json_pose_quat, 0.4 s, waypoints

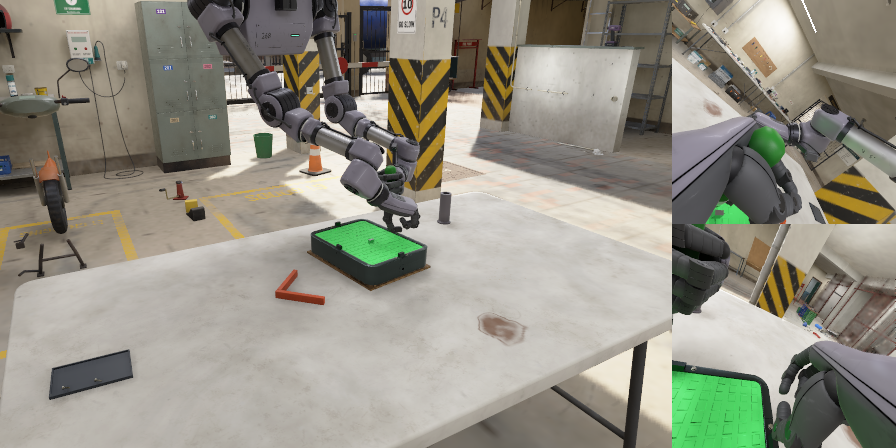R 591 -58 131, 3 22 -97, 66 73 19, 1, tips 15 35 108, 22 58 110, 5 44 74, -11 40 66, -27 38 59. L 446 -7 235, -32 -95 -1, -95 32 -1, 0, tips 15 -22 123, 19 -28 114, 5 -43 76, -11 -39 74, -26 -36 72. Base. Camera 1252 -1125 641, -60 71 -37, 76 65 -1
{"right": {"position": [0.591, -0.058, 0.131], "rotation": [0.025, -0.351, -0.930, -0.109], "gripper": 0.001, "thumb": [0.015, 0.035, 0.108], "index": [0.022, 0.058, 0.110], "middle": [0.005, 0.044, 0.074], "ring": [-0.011, 0.040, 0.066], "little": [-0.027, 0.038, 0.059]}, "left": {"position": [0.446, -0.007, 0.235], "rotation": [0.571, 0.412, -0.579, 0.412], "gripper": 0.000, "thumb": [0.015, -0.022, 0.123], "index": [0.019, -0.028, 0.114], "middle": [0.005, -0.043, 0.076], "ring": [-0.011, -0.039, 0.074], "little": [-0.026, -0.036, 0.072]}, "base": [0.000, 0.000, 0.000]}

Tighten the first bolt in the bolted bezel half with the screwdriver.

{"right": {"position": [0.591, -0.057, 0.131], "rotation": [0.026, -0.350, -0.930, -0.110], "index": [0.022, 0.057, 0.109], "little": [-0.027, 0.037, 0.059]}, "left": {"position": [0.446, -0.006, 0.232], "rotation": [0.571, 0.409, -0.580, 0.413], "thumb": [0.020, -0.040, 0.120], "index": [0.018, -0.013, 0.101], "middle": [0.005, -0.042, 0.073], "ring": [-0.011, -0.041, 0.066], "little": [-0.027, -0.037, 0.059]}}
